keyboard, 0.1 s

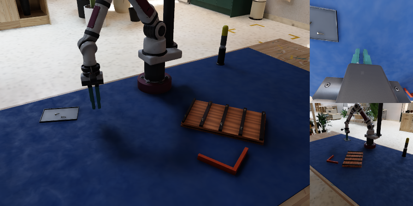R -231 589 926, 4 100 -7, 98 -3 19, 10. Camera 653, 0 53 85, 100 -1 0

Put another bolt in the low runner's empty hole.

> a17 w3 i3 e6
